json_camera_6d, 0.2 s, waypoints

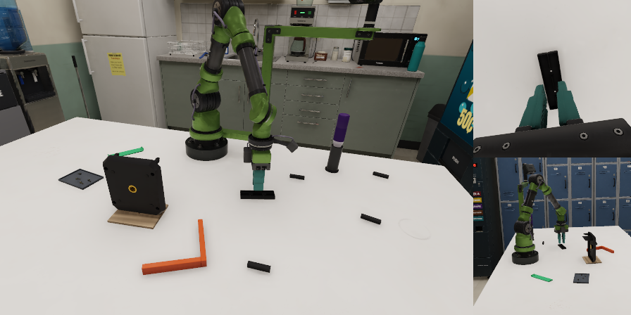R 64 78 766, -2 89 46, 2 46 -89, 20. Camera 468, 3 -88 -47
{"arm": {"position": [0.064, 0.078, 0.766], "rotation": [1.000, 0.004, 0.029, 0.024, 0.461, -0.887], "gripper": 0.020}}

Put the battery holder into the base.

{"arm": {"position": [0.064, 0.080, 0.767], "rotation": [1.000, -0.001, 0.015, 0.014, 0.461, -0.887], "gripper": 0.020}}
